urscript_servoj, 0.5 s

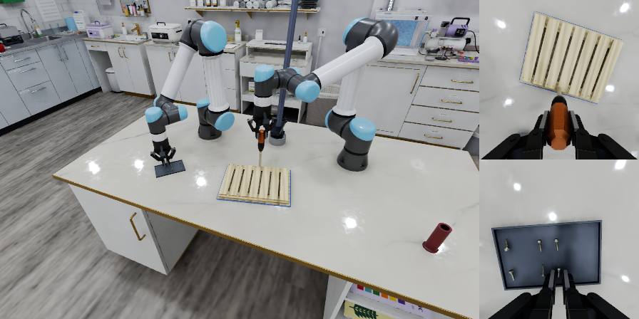R joints -29 3 141 144 90 111, 435 -480 28, 0 -1 -100, 64 -77 0, 10. L joints 45 -1 110 110 91 -105, 295 -4 219, 1 0 -100, 50 -87 1, 29. Camera 1223 292 805, -73 -32 -60, -39 92 -3
servoj([-0.5138, 0.0603, 2.4588, 2.5189, 1.5786, 1.9332]) # right
rq_move(225) # right
servoj([0.7901, -0.0124, 1.9225, 1.9207, 1.5806, -1.8334]) # left
rq_move(169) # left

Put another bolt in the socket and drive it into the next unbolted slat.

servoj([-0.5138, 0.0669, 2.4609, 2.5276, 1.5787, 1.9331]) # right
servoj([0.7914, -0.0081, 1.9363, 1.9401, 1.5814, -1.8320]) # left
rq_move(225) # left
